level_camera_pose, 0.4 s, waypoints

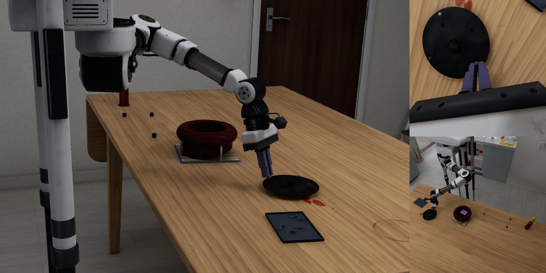R 184 536 1445, 24 96 -16, -57 0 -82, 6. Base. Camera 1347, 1 29 96, 100 -3 0
R546634611524596484443500418006 B500500500

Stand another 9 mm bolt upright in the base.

R545636620541589481457501410004
